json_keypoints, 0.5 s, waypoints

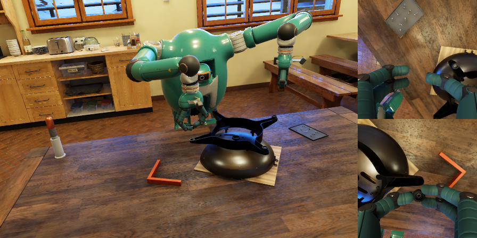R 607 -141 187, -1 -1 -100, 25 -97 0, 11, tips 0 -14 128, 12 14 131, -12 13 130. L 440 299 242, -1 0 -100, 87 -50 -1, 25, tips 0 22 129, 12 -21 131, -12 -20 131. Base. Camera 1452 -291 614, -91 11 -41, 15 99 -8
{"right": {"points": [607.7, -140.0, 306.5, 602.9, -125.7, 186.5, 610.7, -155.7, 186.6], "thumb": [0.0, -14.4, 128.2], "index": [11.5, 14.0, 130.6], "middle": [-11.5, 13.4, 129.9]}, "left": {"points": [441.2, 299.2, 362.5, 459.9, 287.8, 242.4, 420.9, 310.4, 242.6], "thumb": [0.0, 21.6, 129.4], "index": [11.5, -20.5, 130.6], "middle": [-11.5, -20.5, 130.6]}, "base": [0.0, 0.0, 0.000]}

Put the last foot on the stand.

{"right": {"points": [610.6, -137.1, 296.5, 607.6, -127.3, 176.5, 612.9, -146.6, 176.5], "thumb": [0.0, -12.2, 127.3], "index": [11.5, 11.0, 128.6], "middle": [-11.5, 10.9, 128.5]}, "left": {"points": [441.1, 298.8, 362.6, 459.9, 287.3, 242.5, 420.8, 310.0, 242.7], "thumb": [0.0, 21.3, 129.5], "index": [11.5, -20.1, 130.5], "middle": [-11.5, -20.1, 130.5]}, "base": [0.1, 0.0, 0.000]}
